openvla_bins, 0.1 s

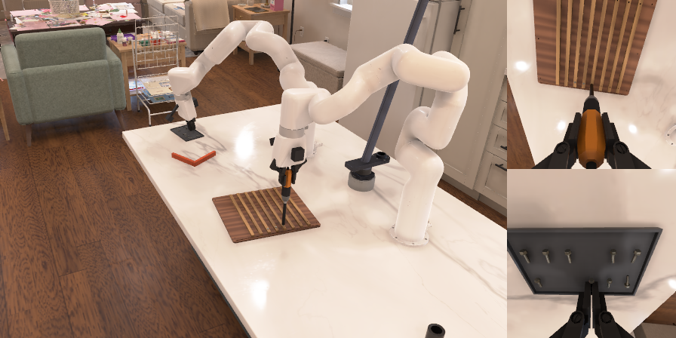R -290 -204 2290, 17 80 58, -59 -39 70, 2. L 107 24 1549, -5 88 48, 89 -18 42, 27. Camera 1740, 2 -87 -49

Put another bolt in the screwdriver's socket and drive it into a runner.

128 128 128 128 128 128 0 128 128 128 128 128 128 3
